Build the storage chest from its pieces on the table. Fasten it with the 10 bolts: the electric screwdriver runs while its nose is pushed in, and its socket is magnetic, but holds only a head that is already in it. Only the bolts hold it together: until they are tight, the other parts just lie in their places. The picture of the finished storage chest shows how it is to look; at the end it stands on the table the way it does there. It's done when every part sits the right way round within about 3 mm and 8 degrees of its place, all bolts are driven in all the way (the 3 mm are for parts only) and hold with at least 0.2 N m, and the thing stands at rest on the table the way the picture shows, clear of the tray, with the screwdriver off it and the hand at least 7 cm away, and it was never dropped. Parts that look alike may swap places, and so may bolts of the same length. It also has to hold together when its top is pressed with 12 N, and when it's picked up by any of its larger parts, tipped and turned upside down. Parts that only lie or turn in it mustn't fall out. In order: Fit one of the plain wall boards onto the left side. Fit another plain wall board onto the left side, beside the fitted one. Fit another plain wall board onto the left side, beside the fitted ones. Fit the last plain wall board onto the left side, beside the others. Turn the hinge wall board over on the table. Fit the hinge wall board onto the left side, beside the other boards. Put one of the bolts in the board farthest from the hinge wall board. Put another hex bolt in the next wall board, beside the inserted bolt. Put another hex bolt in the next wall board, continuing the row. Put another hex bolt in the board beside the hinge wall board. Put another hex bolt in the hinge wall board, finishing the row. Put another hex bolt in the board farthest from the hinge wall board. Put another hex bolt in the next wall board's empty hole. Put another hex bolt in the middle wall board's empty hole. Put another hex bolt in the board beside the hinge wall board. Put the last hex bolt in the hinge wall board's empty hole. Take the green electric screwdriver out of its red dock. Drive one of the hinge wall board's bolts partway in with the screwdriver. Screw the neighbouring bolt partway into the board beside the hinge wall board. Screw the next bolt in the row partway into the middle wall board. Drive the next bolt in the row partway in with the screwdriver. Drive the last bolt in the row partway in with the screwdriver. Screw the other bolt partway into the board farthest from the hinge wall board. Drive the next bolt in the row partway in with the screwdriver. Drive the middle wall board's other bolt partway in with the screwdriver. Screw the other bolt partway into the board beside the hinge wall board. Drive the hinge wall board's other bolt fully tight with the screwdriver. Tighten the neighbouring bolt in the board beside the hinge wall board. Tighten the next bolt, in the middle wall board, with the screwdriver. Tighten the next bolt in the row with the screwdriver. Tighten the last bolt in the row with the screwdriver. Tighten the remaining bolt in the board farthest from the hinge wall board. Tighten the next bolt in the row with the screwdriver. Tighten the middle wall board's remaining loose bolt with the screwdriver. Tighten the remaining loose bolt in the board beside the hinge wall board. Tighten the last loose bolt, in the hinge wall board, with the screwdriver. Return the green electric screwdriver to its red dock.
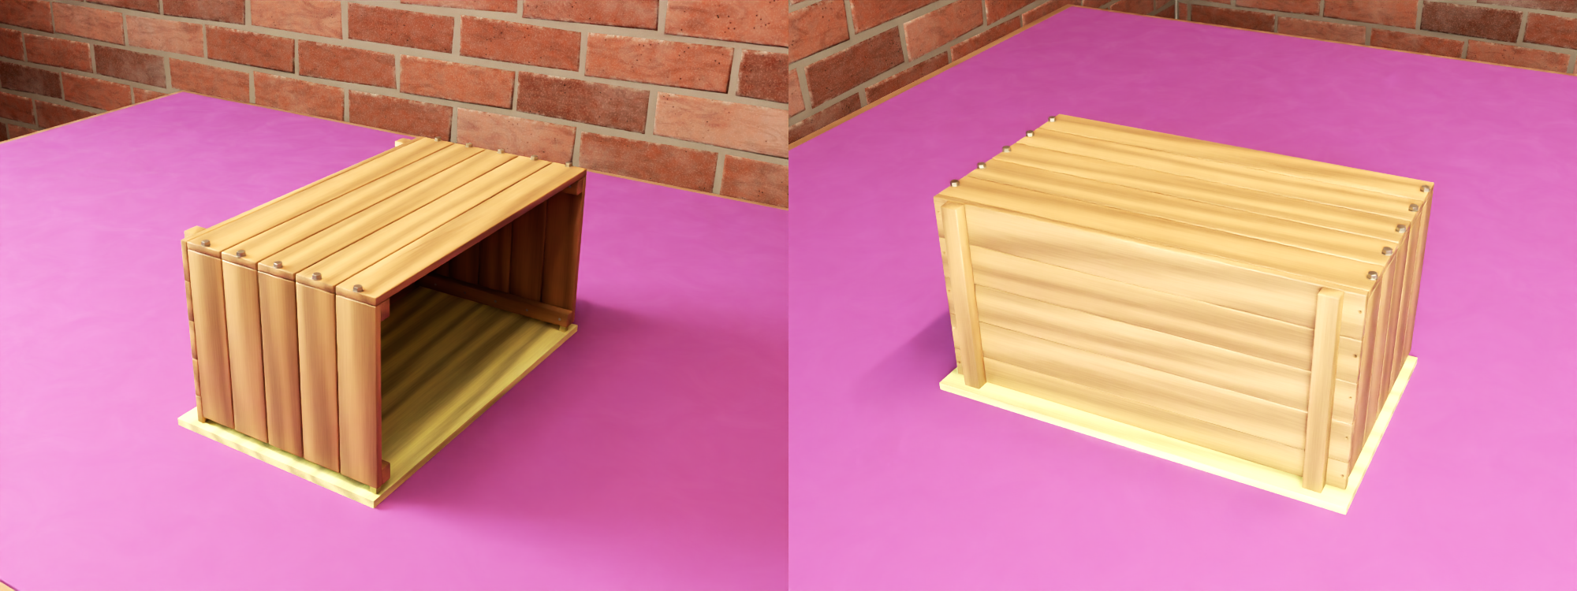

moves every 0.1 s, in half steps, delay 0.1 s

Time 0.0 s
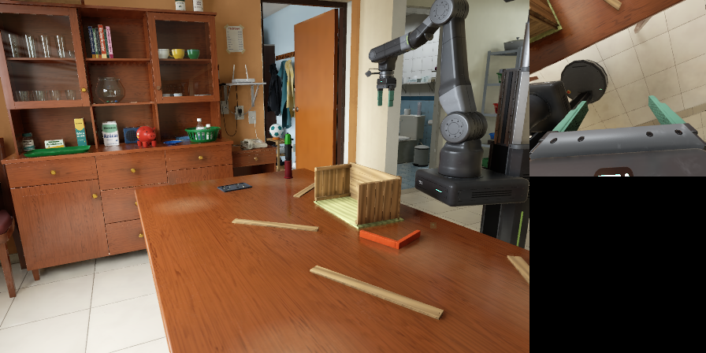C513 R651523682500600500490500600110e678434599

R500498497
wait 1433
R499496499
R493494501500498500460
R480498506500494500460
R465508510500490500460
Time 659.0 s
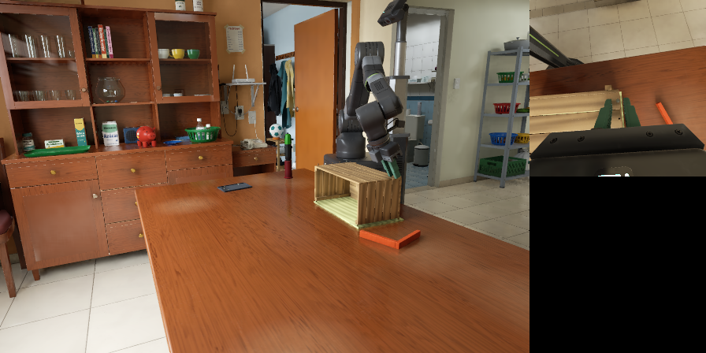C513 R613574536545588516534500406020e606470602

hold
hold
hold
hold
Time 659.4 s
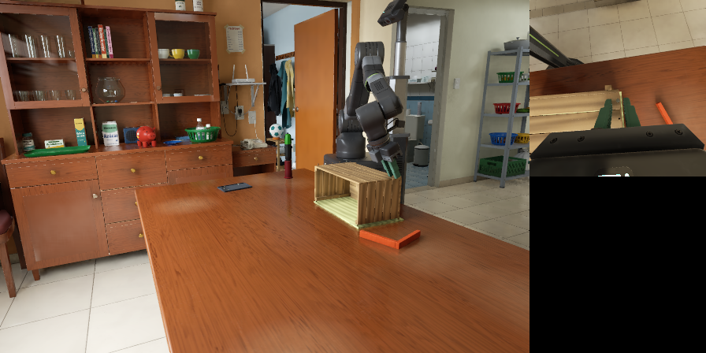C513 R613574536545588516534500406020e606470602

hold
hold
hold
hold
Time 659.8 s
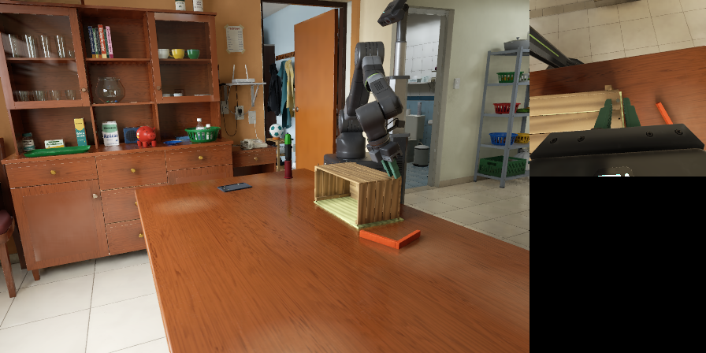C513 R613574536545588516534500406020e606470602

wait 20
R500492503
R500482503
R500464503
R499444501
R492434503500502503500
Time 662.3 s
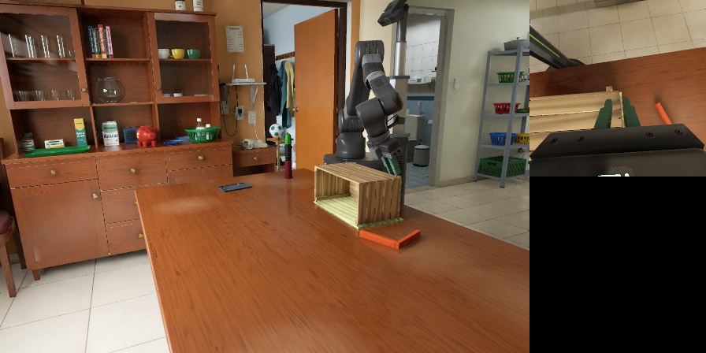C513 R613569536545588516534500406020e606467605

R477436506500504506500
R453456507503508511500
R428482510507514516500
R411504513509518520500
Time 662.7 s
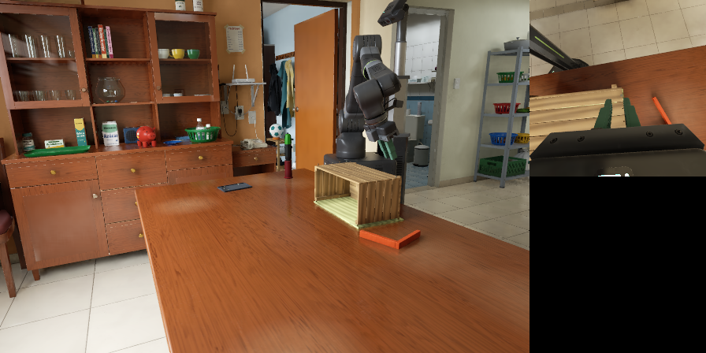C513 R603557537539591516527505404020e603463609

R401518520509520525500
R398524526509520528500
R398524529509518528500
R397522530509518525500
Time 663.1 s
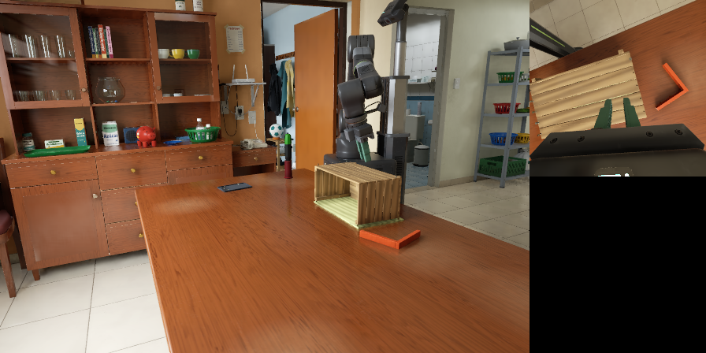C513 R581562542523596517510515402020e597463609

R397520533507518527500
R395516537509518528500
R397510541509518528500
R398508546507518527500
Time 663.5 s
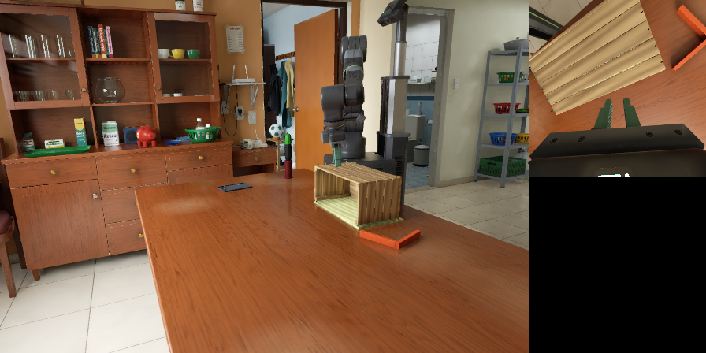C513 R558566549506597521493522403020e590464610

R400506547507516527500
R401504548509516528500
R400504550509516528500
R401502551507514530500
